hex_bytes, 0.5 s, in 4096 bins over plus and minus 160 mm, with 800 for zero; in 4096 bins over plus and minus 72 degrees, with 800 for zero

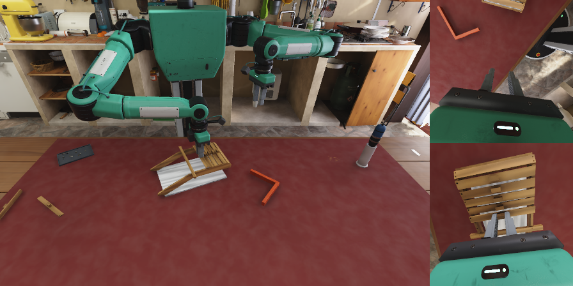R -57 596 731, 0 100 0, 40 0 -91, 17. L 185 422 868, -1 100 0, -42 0 91, 32. Base. Camera 700, 0 60 80, 100 -1 0

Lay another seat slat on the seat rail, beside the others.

7F88078468027FE80EEDD800800800800800800B69800800800
